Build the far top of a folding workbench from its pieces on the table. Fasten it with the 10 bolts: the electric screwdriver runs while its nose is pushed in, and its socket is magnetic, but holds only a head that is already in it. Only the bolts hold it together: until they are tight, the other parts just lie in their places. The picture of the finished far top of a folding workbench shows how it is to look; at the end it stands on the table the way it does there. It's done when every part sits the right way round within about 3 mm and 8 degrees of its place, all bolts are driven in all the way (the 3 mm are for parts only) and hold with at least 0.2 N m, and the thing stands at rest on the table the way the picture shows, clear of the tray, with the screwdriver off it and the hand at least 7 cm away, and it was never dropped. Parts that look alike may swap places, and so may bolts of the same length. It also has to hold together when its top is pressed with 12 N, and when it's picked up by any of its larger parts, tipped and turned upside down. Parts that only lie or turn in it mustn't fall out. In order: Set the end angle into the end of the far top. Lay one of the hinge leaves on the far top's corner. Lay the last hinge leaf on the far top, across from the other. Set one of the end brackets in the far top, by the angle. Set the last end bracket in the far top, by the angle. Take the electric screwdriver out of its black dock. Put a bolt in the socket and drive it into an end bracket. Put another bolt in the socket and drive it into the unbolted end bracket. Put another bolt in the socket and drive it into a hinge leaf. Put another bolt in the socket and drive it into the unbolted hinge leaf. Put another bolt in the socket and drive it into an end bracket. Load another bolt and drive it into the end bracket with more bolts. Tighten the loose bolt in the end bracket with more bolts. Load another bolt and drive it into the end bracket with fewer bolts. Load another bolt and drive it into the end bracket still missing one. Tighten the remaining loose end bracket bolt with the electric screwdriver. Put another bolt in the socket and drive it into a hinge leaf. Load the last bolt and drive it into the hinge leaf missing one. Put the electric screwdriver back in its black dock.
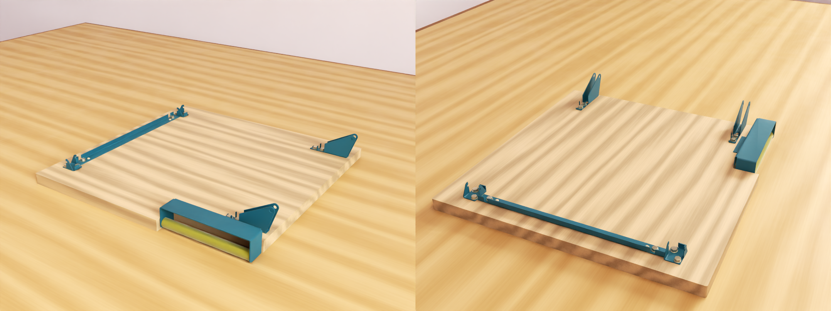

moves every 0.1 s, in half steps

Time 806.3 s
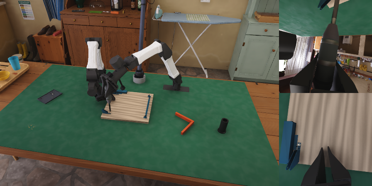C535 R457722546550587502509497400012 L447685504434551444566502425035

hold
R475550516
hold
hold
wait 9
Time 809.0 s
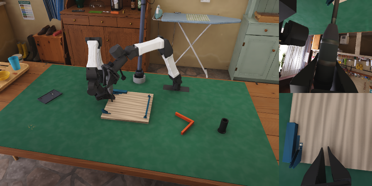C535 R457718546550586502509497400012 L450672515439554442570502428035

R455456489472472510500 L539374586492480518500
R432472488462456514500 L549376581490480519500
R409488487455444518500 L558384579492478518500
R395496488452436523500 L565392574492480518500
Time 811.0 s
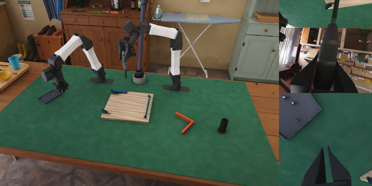C535 R361712552502599489583505555012 L473649544452550428584500445035

R387506537514430515500
R403514536515438511503
R433532529512456508500
R459542519509472502496
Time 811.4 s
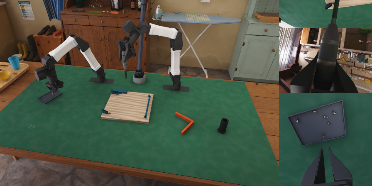C535 R344714557497600496557505582015 L473649544452550428584500445035

R480542511
R491532506
R497520505
R499512504
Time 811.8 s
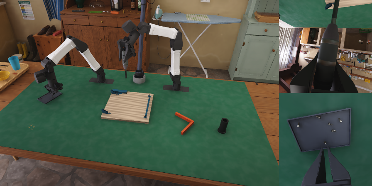C535 R341719558497600497552504585011 L473649544452550428584500445035

hold
hold
hold
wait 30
R500510502502502502500
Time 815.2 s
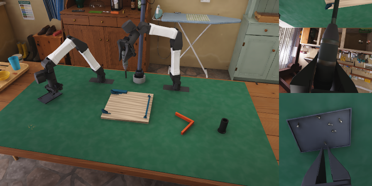C535 R342719558497600497552504585011 L473649544452550428584500445035

R504516499
R504522501502506502500
R504528499500506502500
R503526497
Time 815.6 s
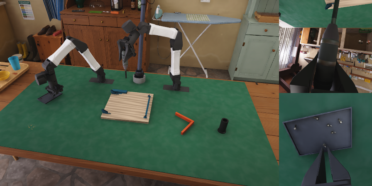C535 R342723558495600498555505583011 L473649544452550428584500445035

R502524500500502500500
R500518500
R502514500
hold
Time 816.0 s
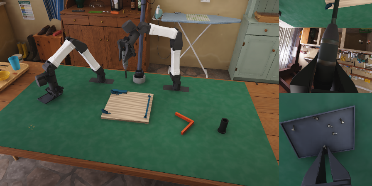C535 R342725558495600497555505583011 L473649544452550428584500445035

R502508502502502500489
hold
hold
hold
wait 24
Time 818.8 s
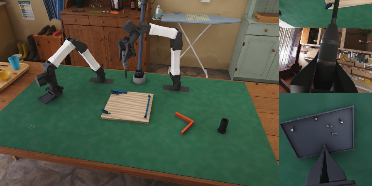C535 R342725558495600498556505583001 L473649544452550428584500445035

R502506500
R500494498500500500500
R498480498498500500500
R499462496
R500446492
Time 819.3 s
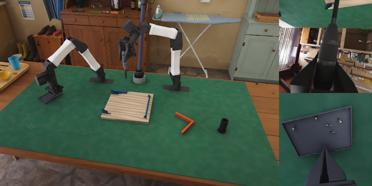C535 R342722558496600498556504583001 L473649544452550428584500445035

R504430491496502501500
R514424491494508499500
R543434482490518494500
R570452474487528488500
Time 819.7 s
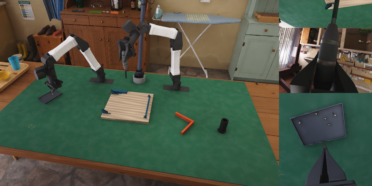C535 R346711556497600494561506579001 L473649544452550428584500445035

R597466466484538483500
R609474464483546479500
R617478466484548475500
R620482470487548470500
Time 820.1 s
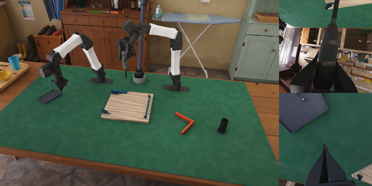C535 R365706550508598484580503559003 L473649544452550428584500445035

R623482473491546469500
R624482475495546466500
R624482479499546466500
R625482483502544463500
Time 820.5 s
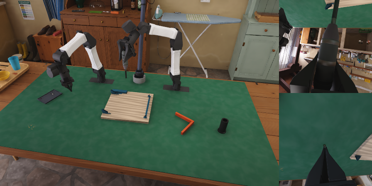C535 R386704545522595477593487535001 L473649544452550428584500445035

R628482488507544459500
R629482492511542459500
R628480496517542457500
R629480500523542456500
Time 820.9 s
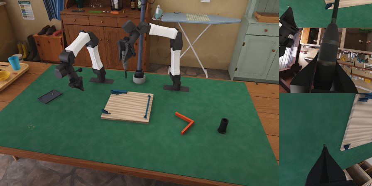C535 R407701544539589476592463509001 L473649544452550428584500445035

R628480505529542457500
R628480507535540455500
R629482511544540456500
R626482513552540456500
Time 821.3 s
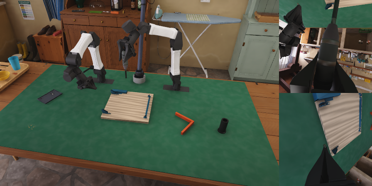C535 R429697545556581483578441477001 L473649544452550428584500445035

R622482516560540456500
R621482519569540458500
R615480522573538461500
R608478524576536465500
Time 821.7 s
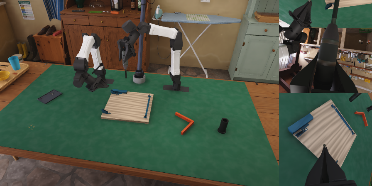C535 R450694547572569498553442438001 L473649544452550428584500445035

R599478523579534470500
R593478523582530474500
R587480524584528480500
R579482524578524483500
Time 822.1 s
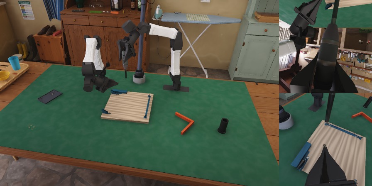C535 R466690551583555513532473409001 L473649544452550428584500445035

R571482523565518488500
R560484520547512492500
R544490515530506496500
R529494512514504497500
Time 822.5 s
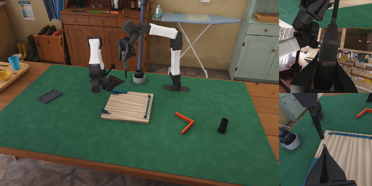C535 R475688554586546520524497403001 L473649544452550428584500445035

R516494507
R509496504
hold
hold
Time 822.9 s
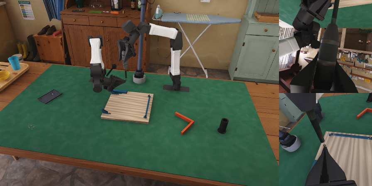C535 R476688554587546520524498403001 L473649544452550428584500445035

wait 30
R500498502 L496458493494496520500
R500498500 L494458491493496522500
R500500502 L490464492
L492470492
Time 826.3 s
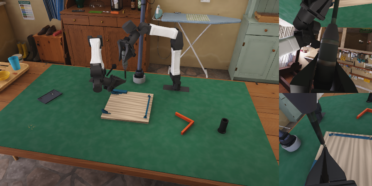C535 R476688554587546520523498403001 L473649544452549427584502445035

L492474493
L494472493
R502494500502500498500 L496474493493496516500
R502488500501500496500 L497478495494498511500
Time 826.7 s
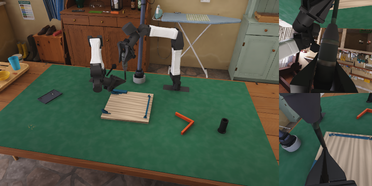C535 R476688554587546520524498403001 L473652544452549427584501445035

R502484498501502494500 L501480496496498509500
R504482499500500492500 L504482501
R506480499 L506482499497498507500
R506480499500500492500 L503484497497498507500
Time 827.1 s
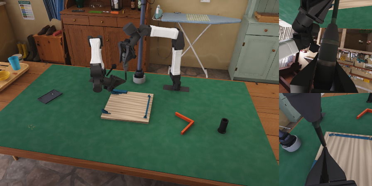C535 R476687554587545520524498403001 L474652544452549427584501445035

L504482499
R503482497500502492500 L504482501
R503482497504502481500 L505486497
R503482497509504465500 L501492494499498504500
